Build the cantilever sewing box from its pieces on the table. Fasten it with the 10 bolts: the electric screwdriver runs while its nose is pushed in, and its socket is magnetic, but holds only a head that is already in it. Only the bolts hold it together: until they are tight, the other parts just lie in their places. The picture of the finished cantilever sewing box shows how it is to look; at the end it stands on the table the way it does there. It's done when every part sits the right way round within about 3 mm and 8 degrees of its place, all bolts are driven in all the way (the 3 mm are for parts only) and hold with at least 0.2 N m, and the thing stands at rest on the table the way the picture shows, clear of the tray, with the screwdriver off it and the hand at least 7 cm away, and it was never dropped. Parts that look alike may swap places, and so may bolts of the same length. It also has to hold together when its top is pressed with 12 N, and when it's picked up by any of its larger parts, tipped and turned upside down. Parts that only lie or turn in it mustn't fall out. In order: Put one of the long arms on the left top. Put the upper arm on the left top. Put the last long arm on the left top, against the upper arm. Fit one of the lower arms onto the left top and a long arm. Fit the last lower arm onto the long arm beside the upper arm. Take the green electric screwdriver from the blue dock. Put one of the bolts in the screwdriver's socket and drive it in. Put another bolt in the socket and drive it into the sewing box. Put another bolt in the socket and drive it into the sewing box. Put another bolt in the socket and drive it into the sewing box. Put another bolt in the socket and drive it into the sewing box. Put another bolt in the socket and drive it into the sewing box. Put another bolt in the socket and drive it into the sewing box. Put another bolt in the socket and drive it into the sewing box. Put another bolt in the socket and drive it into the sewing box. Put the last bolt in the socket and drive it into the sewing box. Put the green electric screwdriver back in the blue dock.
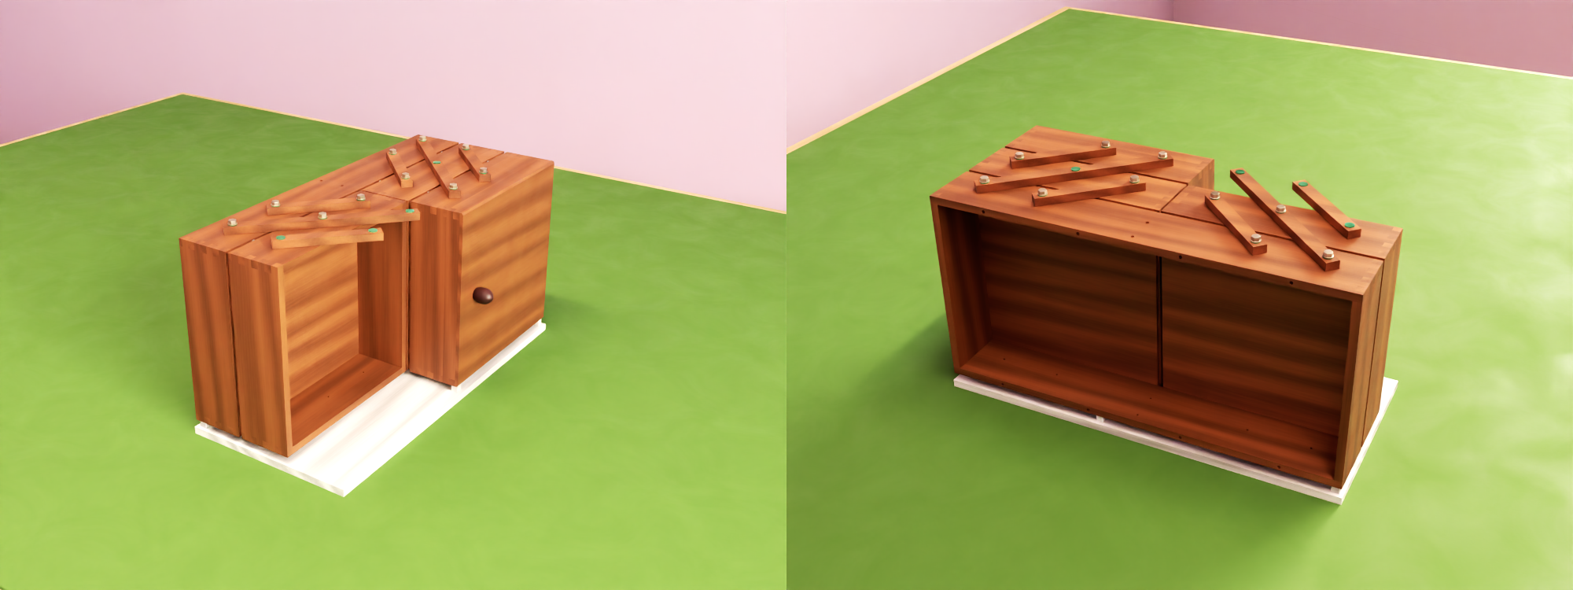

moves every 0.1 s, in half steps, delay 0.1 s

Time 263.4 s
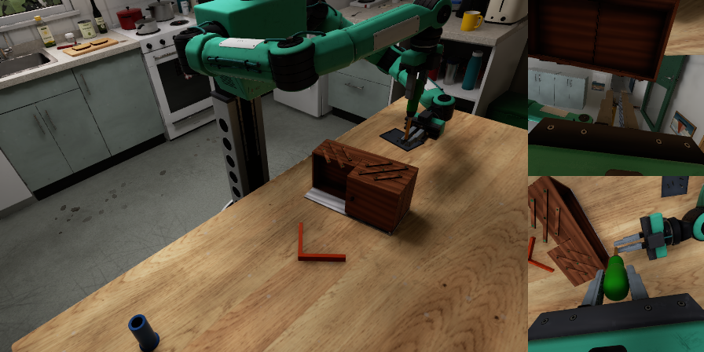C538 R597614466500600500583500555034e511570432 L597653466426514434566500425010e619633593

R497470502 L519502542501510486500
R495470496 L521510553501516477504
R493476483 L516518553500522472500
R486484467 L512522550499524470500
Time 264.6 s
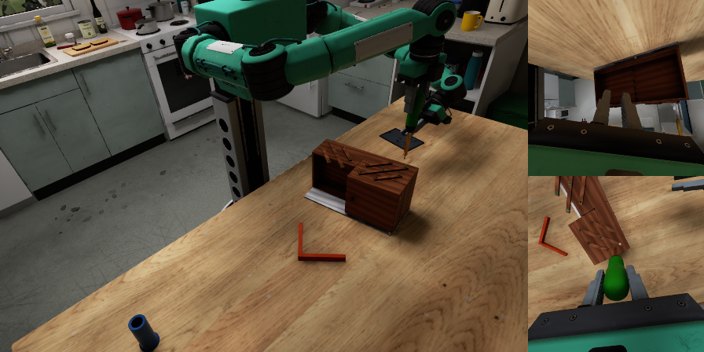C538 R586610438500600500583500555034e495569419 L607665496424556466523474406012e625620603

R485518478 L511522549501524469500
R493512492 L513520548499522470500
R496504498 L511520549499524470500
L511518549501524469500
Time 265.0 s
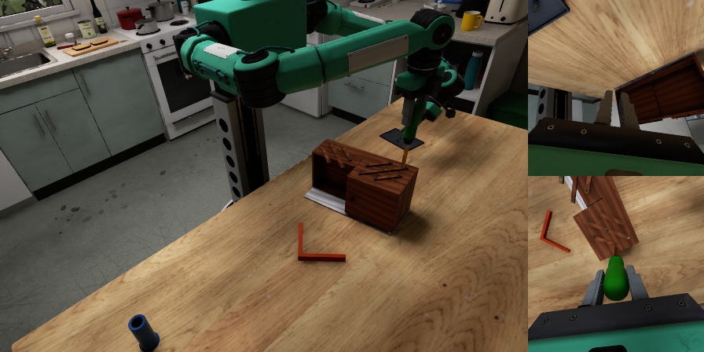C538 R584614432500600500583500555034e492572417 L611670506434572479500472404012e626615608

L513520548500522468500
L515522547500522468500
L515522547499524470500
L515522547499524470500
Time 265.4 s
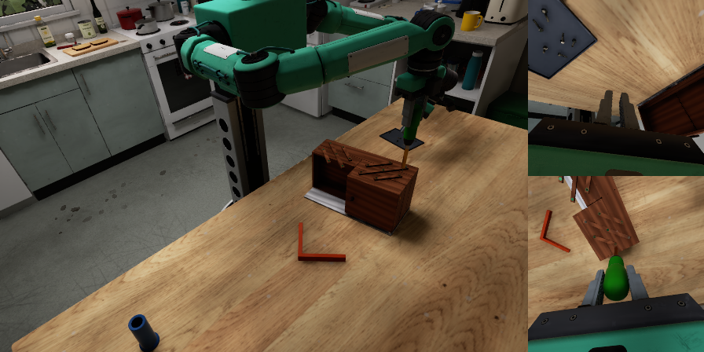C538 R584615432500600500583500555034e492572417 L614675516450586489477474406012e626611613

L515524547501522469500
L517522546501522469500
L516520544501524469500
L515520547499524470500
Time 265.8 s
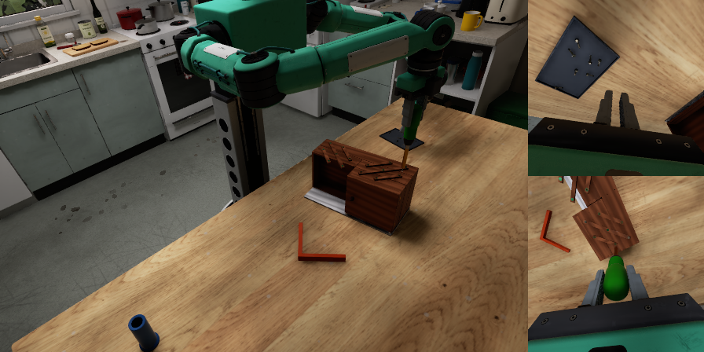C538 R584615432500600500583500555034e492572417 L618680526468595496456481412012e625608619

L516520548499522470500
L515522547499522470500
L516528541500520472500
L514530533501516477500
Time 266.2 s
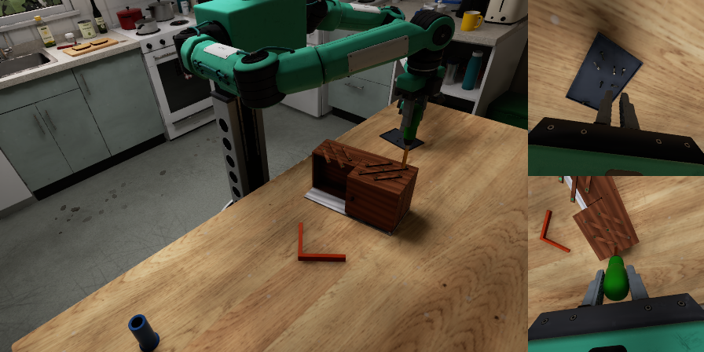C538 R584615432500600500583500555034e492572417 L622685536489599499439493421012e623604626

L506526519499510487500
L499516507
L497506502
L497500499
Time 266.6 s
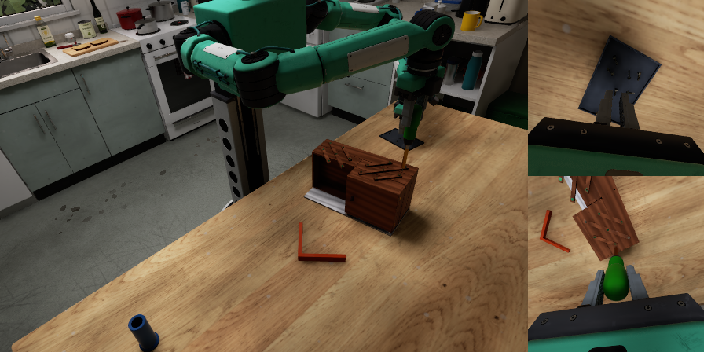C538 R584615432500600500583500555034e492572417 L624691541500600499432499426012e621604629

hold
R497496502
hold
hold
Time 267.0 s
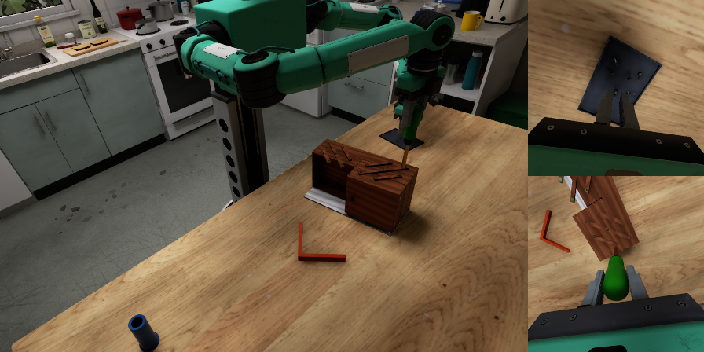C538 R584615432500600500583500555034e492572417 L624691541500600499432500426012e621604629

hold
hold
hold
hold
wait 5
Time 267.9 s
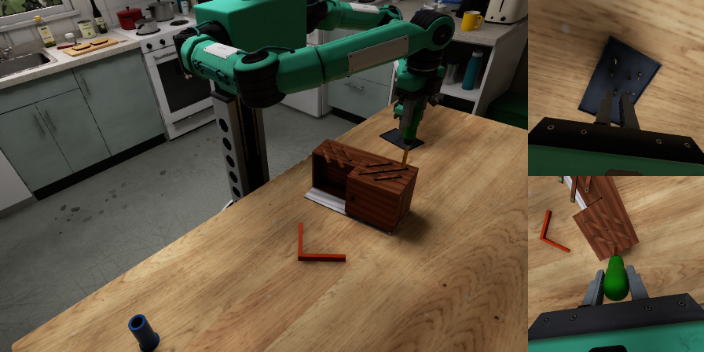C538 R584615432500600500583500555034e492572417 L624691541500600499432499426012e621604629

hold
hold
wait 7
R494502501 L493502504
R491510505 L489510509502498499500
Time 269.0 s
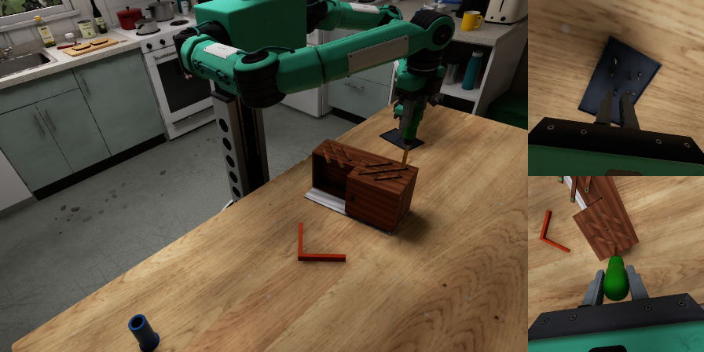C538 R584615432500600500583500555034e492572417 L624691541500600499432499426012e621604629

R491516505 L484520512
R492516502 L484528512500496500500
R494514501 L489528509
R497510502 L493520504500500500495
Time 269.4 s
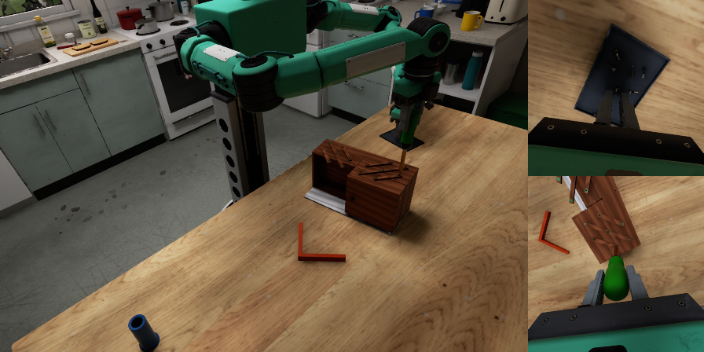C538 R583619432500600500583500555034e491574416 L622697543500600500434500425012e621605629

R498506501 L496510500500500500500
R497502502
L498498501
R497498502
